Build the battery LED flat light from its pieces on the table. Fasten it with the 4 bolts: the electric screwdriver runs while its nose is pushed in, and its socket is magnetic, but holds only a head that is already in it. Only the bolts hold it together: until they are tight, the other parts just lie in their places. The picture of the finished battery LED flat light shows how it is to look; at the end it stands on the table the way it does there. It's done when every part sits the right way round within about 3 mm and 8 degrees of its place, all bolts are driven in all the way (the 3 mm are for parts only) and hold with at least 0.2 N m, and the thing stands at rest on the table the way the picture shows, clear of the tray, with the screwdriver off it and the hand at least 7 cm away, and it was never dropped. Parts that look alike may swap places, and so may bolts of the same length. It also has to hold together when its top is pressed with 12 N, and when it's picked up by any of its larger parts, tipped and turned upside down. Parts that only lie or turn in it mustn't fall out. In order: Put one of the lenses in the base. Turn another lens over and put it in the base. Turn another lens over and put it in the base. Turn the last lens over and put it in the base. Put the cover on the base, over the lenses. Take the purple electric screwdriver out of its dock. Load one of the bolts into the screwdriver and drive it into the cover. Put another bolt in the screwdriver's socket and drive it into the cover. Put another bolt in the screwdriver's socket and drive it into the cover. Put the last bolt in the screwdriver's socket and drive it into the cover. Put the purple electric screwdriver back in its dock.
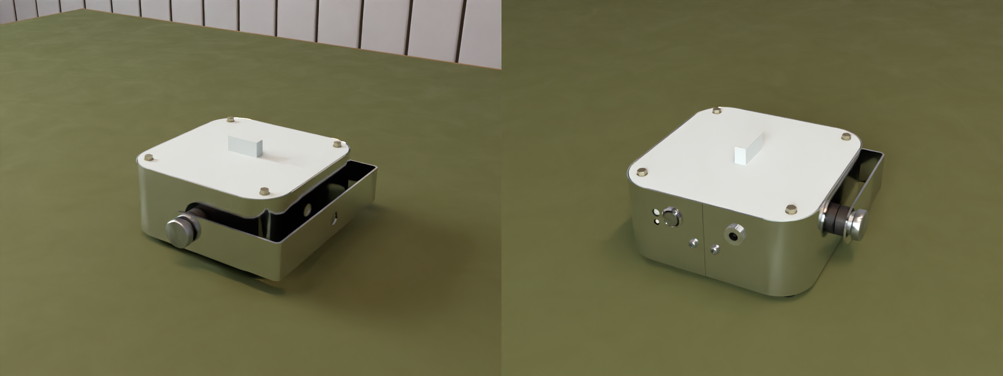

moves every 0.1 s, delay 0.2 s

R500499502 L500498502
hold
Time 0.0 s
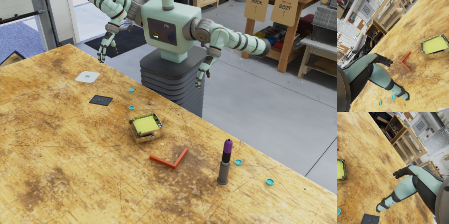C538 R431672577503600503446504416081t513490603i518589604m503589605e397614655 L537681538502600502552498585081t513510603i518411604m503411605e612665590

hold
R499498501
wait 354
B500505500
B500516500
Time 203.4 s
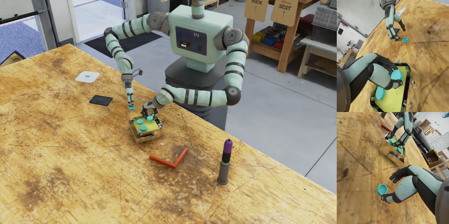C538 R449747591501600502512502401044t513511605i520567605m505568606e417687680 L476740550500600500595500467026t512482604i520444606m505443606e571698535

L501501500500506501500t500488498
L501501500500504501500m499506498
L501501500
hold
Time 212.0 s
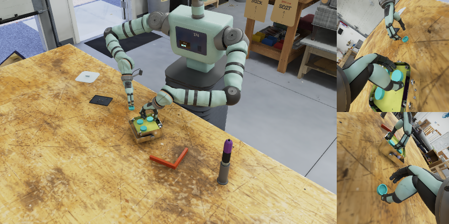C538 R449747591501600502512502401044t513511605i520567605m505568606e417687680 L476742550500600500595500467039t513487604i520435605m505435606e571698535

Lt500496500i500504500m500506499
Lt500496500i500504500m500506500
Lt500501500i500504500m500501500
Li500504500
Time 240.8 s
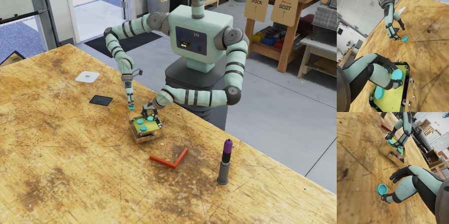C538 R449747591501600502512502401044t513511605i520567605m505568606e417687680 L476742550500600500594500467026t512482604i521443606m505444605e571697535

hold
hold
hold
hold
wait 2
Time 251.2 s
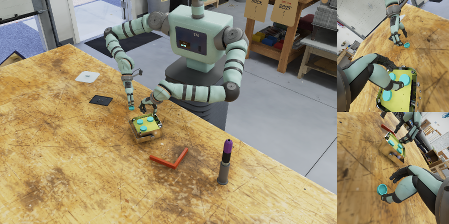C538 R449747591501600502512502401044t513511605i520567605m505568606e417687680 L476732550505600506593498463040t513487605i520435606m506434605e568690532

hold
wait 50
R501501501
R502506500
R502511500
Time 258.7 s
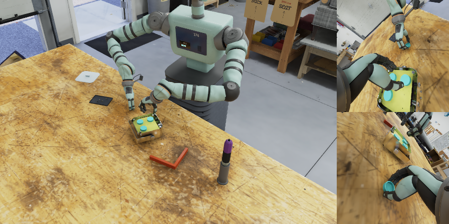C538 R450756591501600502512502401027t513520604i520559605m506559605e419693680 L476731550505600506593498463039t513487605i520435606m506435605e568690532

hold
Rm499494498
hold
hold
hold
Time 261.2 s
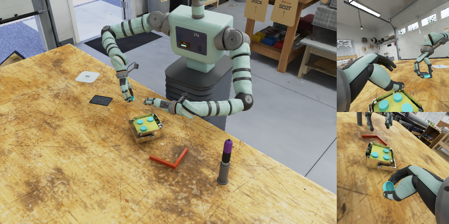C538 R452734582538592507486513402026t513520605i520558605m506559605e414682673 L479715544445555563582550527043t513489605i520433606m506433605e590713545

R501490493504510486500 L505489498521489514500
R502490494504511487500 L505487498520489513500
R502489493504511487500 L503487499519489512500e496518529
R502489493504511487500 L498489502515492510500
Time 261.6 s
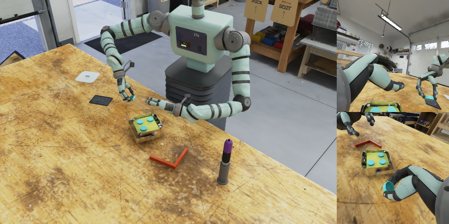C538 R453730579558582505475523406026t513520605i520558605m506559605e414682671 L480709542426522564565551557043t513489605i520433606m506433605e592724558

R502491493504511487500 L491493507508495506500
R502492493503511486500t501511497 L486497510504498503500
R502491494503511486500 L485498511
R501491495504511487500 L488498510
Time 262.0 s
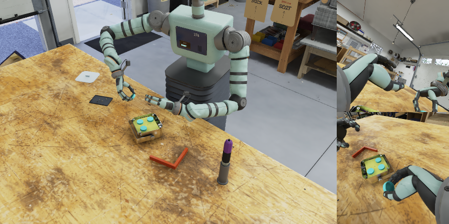C538 R454725575573568498465535413026t513520605i520558605m506559605e414681669 L478705543419502558552546572043t513489605i520433606m506433605e589730568

R502491494504511487500 L492498507
R503491494504511486500t501511498 L496499504
R502490494504510486500
R502490494504510487500
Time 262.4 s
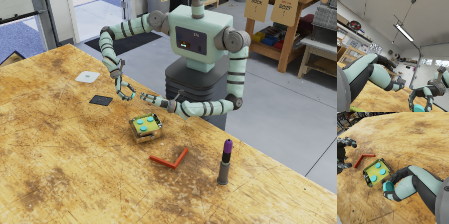C538 R455721571585551488460548422026t513520604i520559605m506559605e414682669 L473705546419501558552546572043t513489605i520433606m506433605e584731570

R503490494504511487500
R503491495504511486500 L501498501
R502491495504511486500
R502491494504511487500
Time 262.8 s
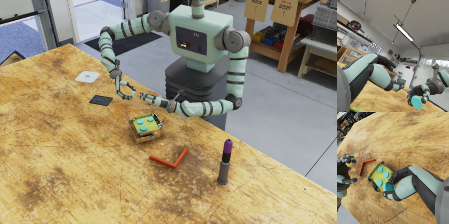C538 R456717568591534476460561431026t513520604i520559605m506559605e414682669 L473705546419501558552546572043t513489605i520433606m506433605e584732570

R503491493504511487500
R504490492504510486500
R504488491504510486500
R504487491504511487500
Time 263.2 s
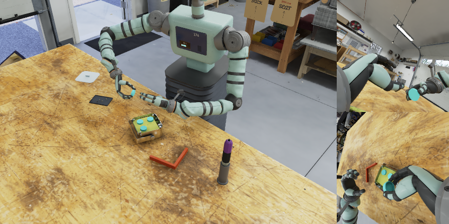C538 R456712564591516462463573442026t513520604i520559605m506559605e414682669 L473705547419501558552546572043t513489605i520433606m506433605e584731570

R504488491504511487500
R507489491503509488500
R512490489502507492500
R514493489501504496500
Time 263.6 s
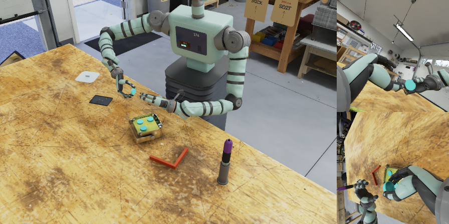C538 R457707559586500449471583452026t513520604i520559605m506559605e414682667 L473705547419501558552546572043t513489605i520433606m506433605e584731570

R514497492
R510498495
hold
hold
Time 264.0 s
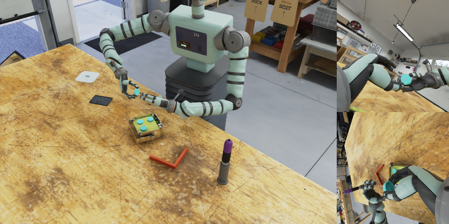C538 R462705554583496445474585454026t513520604i520559605m506559605e414682662 L473705546419501558552546572043t513489605i520433606m506433605e584732570

hold
hold
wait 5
L499498502500499500500
L496499504
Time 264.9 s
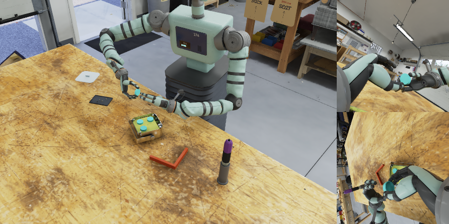C538 R462705554583496445473585454026t513520604i520559605m506559605e414682662 L473705546419501558552546572043t513489605i520433606m506433605e584731570

L492499508499498500500
L488498511499496499500
L488498511
L491498509500498500500
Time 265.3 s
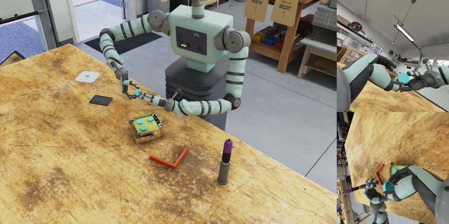C538 R462705554583496445473585454026t513520604i520559605m506559605e414682662 L470705549417502556550546573043t513489605i520433606m506433605e583732571

L493498506
L494498505
L496498504
hold
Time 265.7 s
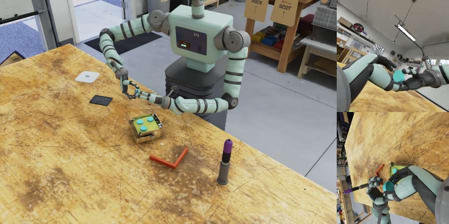C538 R462705554583496445473585454026t513520604i520559605m506559605e414682662 L465705552416502554548546575043t513489605i520433606m506433605e580732572

L500499501
Lt500498500i500502500m500502500
Lt500494500i500506500m500505500
Lm500505500
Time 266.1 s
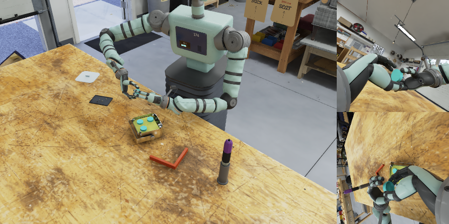C538 R462705554583496445473585454026t513520604i520559605m506559605e414682662 L464705553416502554548546575043t513489605i520433606m506433605e578732573

Lt500495500i500507500m500505500
Lt500495500i500507500m500505500
Lt500496500i500507500m500505500
Lt500498500i500502499m500505500
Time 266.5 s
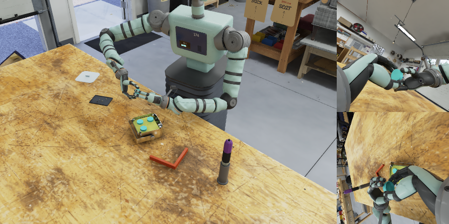C538 R462705554583496445473585454026t513520604i520558605m506559605e414682662 L464705553416502554548546575031t513483605i520440606m506438605e578732573

Li500504499m500501500
Lt500494499i499506499m500502499
Lt501489497i499508498m500503498
Lt501487497i499508498m500505498
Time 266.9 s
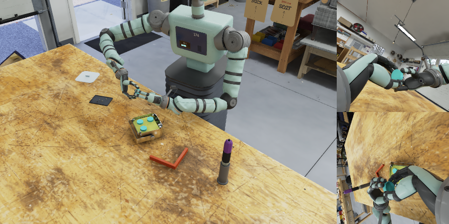C538 R462705554583496445473585454026t513520604i520558605m506559605e414682662 L464705553416502554548546575028t513482605i520442606m506441606e578732573

Lt501488497
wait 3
Rm499494499
hold
R502498501501500500500 Lt501491498i499506498m500504499
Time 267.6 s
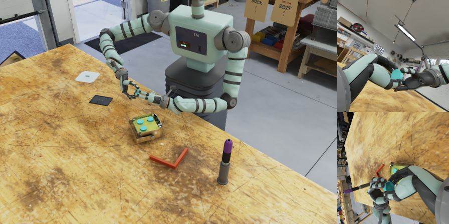C538 R462705554583496445473585454026t513520604i520558605m506559605e414682662 L464705553416502554548546575026t513481604i521443606m506442605e578732573

Rm500494498 Lt500497500i500502500m500501500
R501498500500500500500 Lt500501500i500499500m500499500
Li500499500m500498500
Lt500501500i500498500m500498500
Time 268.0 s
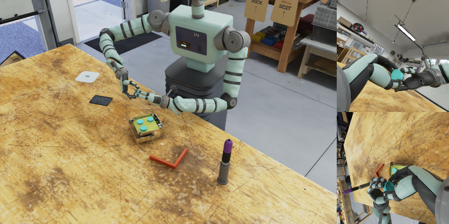C538 R462705554583496445474585455026t513520604i520558605m505559606e414681662 L464705553416502554549546575027t513482605i521442606m506441605e578732573

Lt500502500i500498500m500498500
Lt500505500i500494500m500495500
Lt500507500i499491499m500493500
R502499501 Lt500505500i499493499
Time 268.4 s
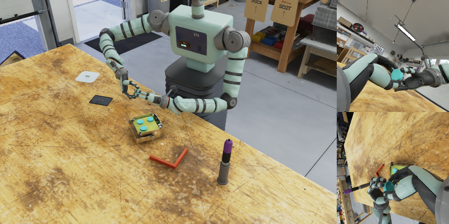C538 R462705554583496445474585455026t513520604i520558605m505559606e414681662 L464705553416502554549546575032t513483605i521440606m506439605e578732573

hold
Li500499500
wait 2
L502498500i500501500
L503498500
hold
